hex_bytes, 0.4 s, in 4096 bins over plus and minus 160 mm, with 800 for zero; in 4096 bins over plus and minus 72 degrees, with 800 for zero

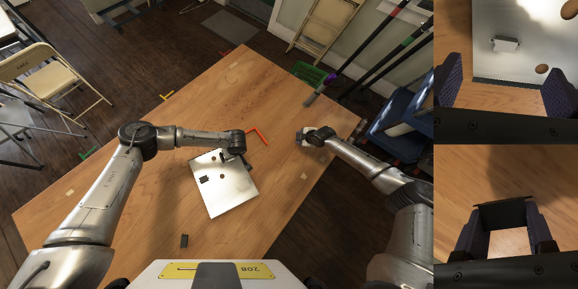R 460 733 327, 1 92 39, -7 39 -92, 44. L 75 679 208, 1 100 0, -92 1 -40, 94. Base. Head 0 69. Camera 778, 0 93 36, 100 0 0

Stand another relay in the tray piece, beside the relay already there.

8297EB7E386B5ECA06A3C800800800800800800000800800800800800
